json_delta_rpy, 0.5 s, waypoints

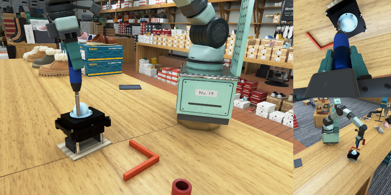R 384 339 287, -15 -13 -98, 64 -76 0, 34. Camera 81 870 389, 17 -93 -32, -98 -19 4

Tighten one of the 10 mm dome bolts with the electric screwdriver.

{"arm": {"position": {"x": -0.3, "y": 0.0, "z": -1.0}, "rotation": {"roll": 0.1, "pitch": 0.1, "yaw": 0.0}, "grip": 0.25}}
